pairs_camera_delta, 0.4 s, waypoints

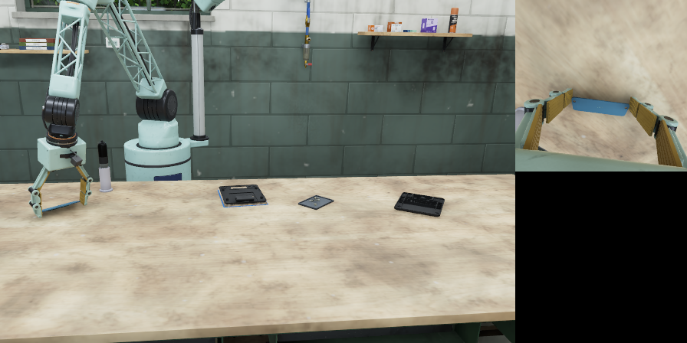R -648 114 1500, -20 87 45, -67 21 -71, 139. Base. Camera 580, 2 -96 -29

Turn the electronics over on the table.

position x=+1 y=+9 z=+1 rotation rx=-8.7 ry=+2.9 rz=-9.6 grip=-5 | base forward=+0 left=+0 turn_left=+0.0
